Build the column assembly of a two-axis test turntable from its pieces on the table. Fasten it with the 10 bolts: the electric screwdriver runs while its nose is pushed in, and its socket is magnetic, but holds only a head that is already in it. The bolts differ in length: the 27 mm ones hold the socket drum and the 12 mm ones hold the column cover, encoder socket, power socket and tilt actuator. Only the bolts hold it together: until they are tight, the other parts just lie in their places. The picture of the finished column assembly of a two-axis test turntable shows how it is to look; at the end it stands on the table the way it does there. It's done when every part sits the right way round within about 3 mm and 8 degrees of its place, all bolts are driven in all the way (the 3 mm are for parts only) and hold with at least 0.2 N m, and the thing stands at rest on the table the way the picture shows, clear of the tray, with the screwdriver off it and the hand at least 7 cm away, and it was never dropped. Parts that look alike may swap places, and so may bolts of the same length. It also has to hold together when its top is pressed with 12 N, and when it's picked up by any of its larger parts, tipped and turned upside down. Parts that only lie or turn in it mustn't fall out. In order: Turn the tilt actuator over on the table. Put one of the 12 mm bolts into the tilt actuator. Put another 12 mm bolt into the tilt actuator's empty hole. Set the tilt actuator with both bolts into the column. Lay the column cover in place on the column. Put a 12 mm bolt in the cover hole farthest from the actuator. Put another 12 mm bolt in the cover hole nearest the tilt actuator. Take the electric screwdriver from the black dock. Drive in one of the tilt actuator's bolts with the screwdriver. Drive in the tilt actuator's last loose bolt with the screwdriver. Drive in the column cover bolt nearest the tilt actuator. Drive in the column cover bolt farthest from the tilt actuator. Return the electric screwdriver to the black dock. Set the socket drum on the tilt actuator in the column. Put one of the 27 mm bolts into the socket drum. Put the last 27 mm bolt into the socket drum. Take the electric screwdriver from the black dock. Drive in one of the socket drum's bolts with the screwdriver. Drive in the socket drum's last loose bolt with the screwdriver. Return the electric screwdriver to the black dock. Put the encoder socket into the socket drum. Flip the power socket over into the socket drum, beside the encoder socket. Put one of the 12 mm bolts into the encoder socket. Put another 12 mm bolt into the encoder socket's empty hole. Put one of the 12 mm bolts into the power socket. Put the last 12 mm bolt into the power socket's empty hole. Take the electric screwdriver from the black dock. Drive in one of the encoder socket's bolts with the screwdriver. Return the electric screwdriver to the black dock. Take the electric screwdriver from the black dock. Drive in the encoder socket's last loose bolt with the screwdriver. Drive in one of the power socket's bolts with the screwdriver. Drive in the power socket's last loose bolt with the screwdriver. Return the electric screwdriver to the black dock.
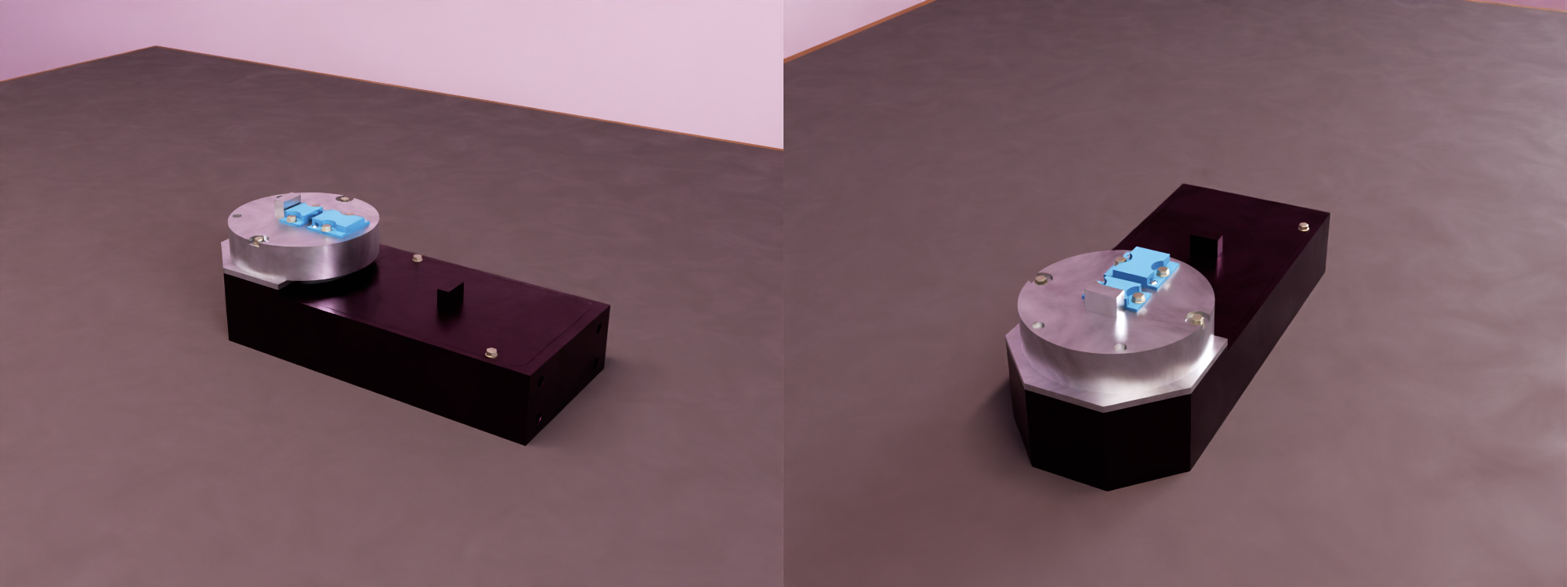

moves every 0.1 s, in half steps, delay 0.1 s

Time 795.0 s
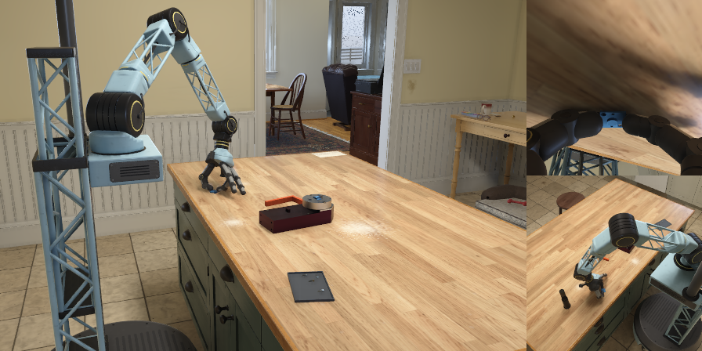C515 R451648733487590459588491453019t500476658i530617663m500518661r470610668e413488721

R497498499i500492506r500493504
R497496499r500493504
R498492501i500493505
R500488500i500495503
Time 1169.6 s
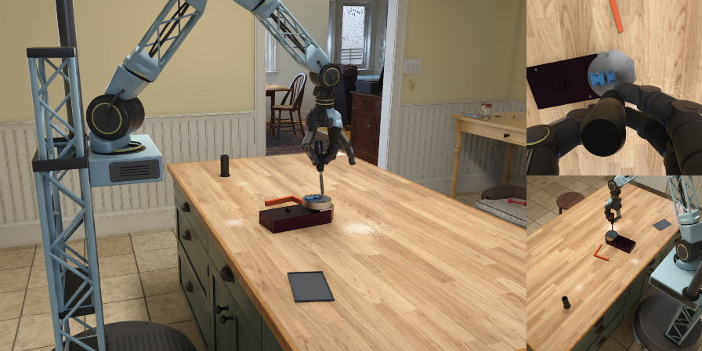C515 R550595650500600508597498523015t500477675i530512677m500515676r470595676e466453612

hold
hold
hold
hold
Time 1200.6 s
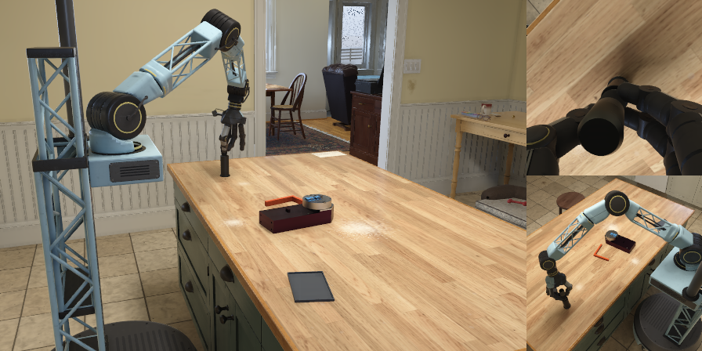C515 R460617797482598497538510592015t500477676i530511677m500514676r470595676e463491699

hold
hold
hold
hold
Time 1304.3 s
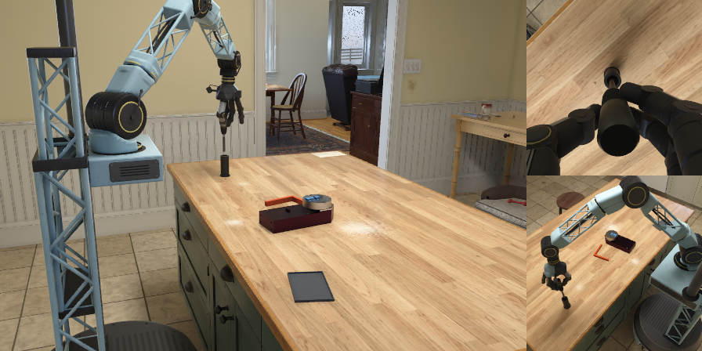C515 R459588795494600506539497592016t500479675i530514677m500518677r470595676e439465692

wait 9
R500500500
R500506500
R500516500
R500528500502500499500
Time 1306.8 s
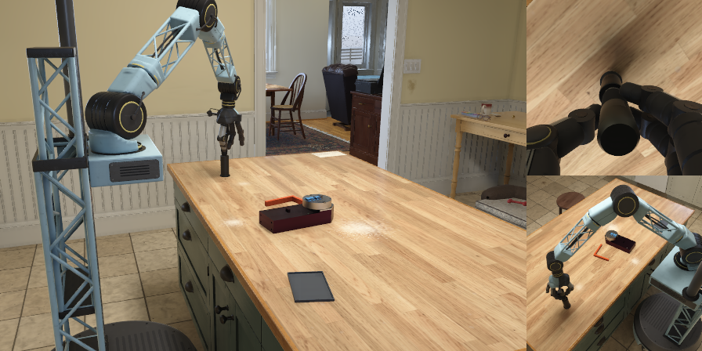C515 R460614796494600507539496592016t500479675i530514677m500518677r470595676e443476701

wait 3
R500500500
R500502500
R500504500
R498506501
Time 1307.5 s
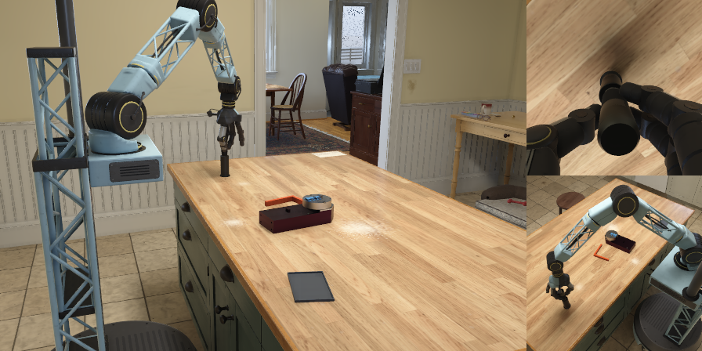C515 R460615796494600507539496592016t500479675i530514677m500518677r470595676e443476701

R500496500
hold
hold
hold
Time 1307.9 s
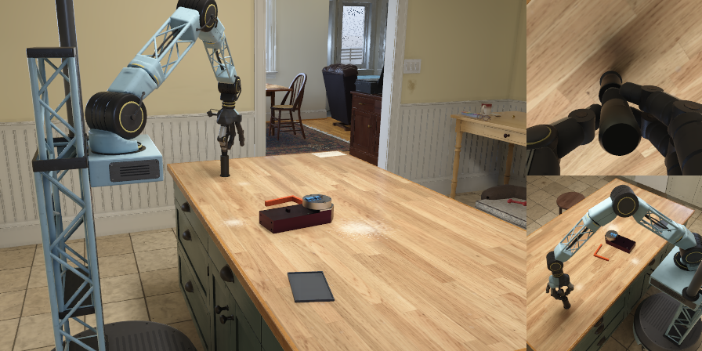C515 R460615796494600507539496592015t500479675i530514678m500518677r470595676e443476701

hold
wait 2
R498500501t500510496i500493497m500493497
Rt500501500i500499500m500499500
Rt500499500i500501500m500501500
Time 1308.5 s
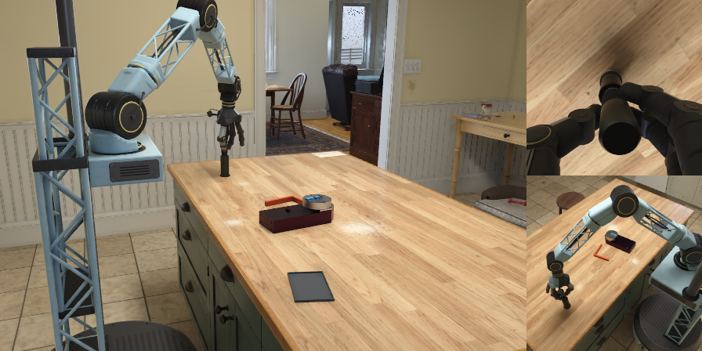C515 R460615796494600507539496592016t500479675i530515678m500519677r470595676e443476701

hold
Rt500499500i500501500m500501500
Ri500501499
Rt500496499i500505499m500505499r500502499
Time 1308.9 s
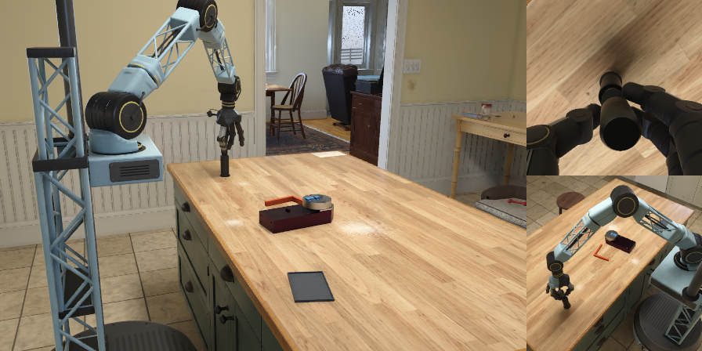C515 R459615796494600507539496592021t500476675i530517678m500520678r470595676e443476701

Rt500490500i500513499m500510500r500515492
Rt500485500i500517500m500513500r500517491
R501500497499500498500t500486501i500515501m500512501r500517490
Rt500492500r500515489
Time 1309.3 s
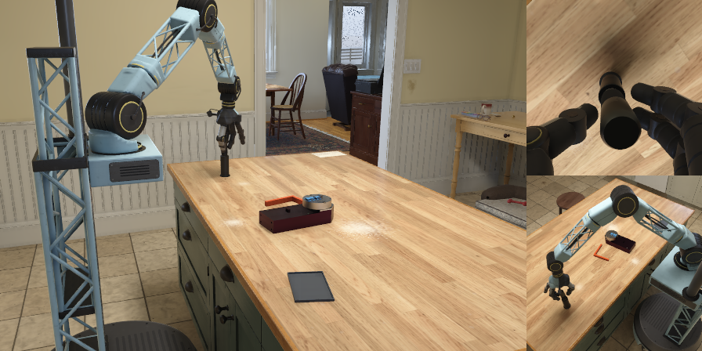C515 R459615796494600507539496592041t500467676i530530678m500530678r470608669e443476701

Rt500498500i500503500m500503500r500513490
R500492500i500501500r500510492
R500480500
R498460501
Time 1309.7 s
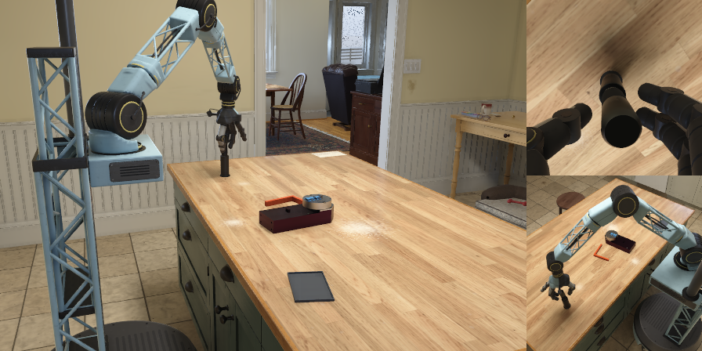C515 R460614796495600506539496592050t500462676i530535678m500535678r470623658e443476701

R500442500
R500430500r500501499
R500424500
R500434500
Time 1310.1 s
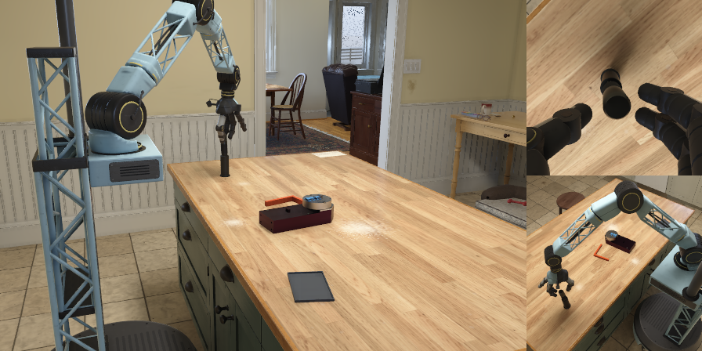C515 R459601796495600507539496592050t500462676i530535678m500535678r470624657e441471697

R501452497
R501474497
hold
hold
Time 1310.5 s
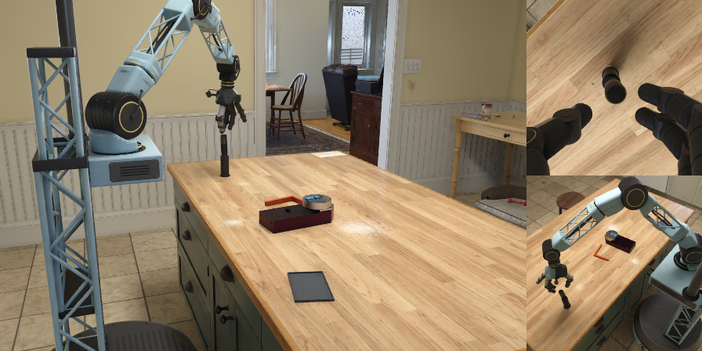C515 R459593796495600506539496592050t500462676i530535678m500535678r470624657e439467694

hold
hold
hold
hold
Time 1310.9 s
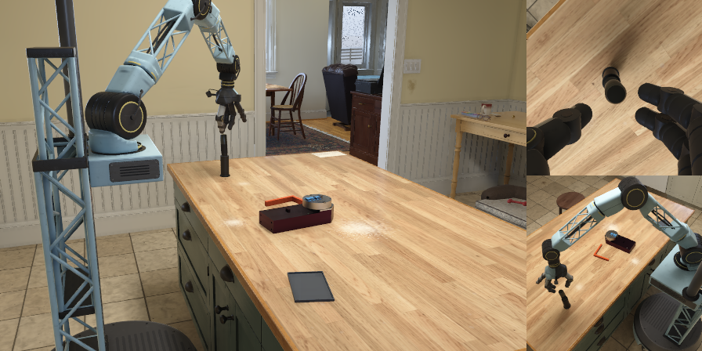C515 R459593796495600506539496592050t500462676i530535678m500535678r470624657e439467694

hold
hold
hold
hold
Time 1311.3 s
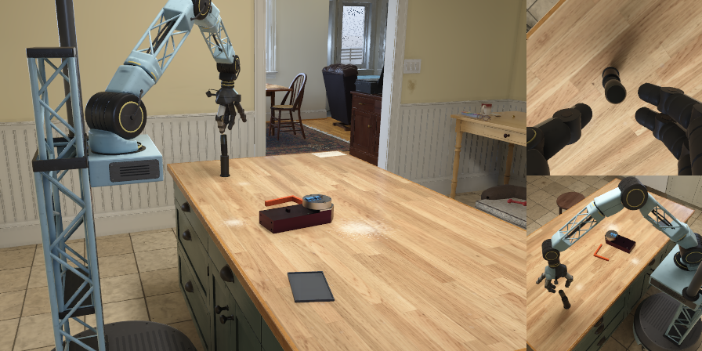C515 R459593796495600506539496592050t500462676i530535678m500535678r470624657e439467694

done
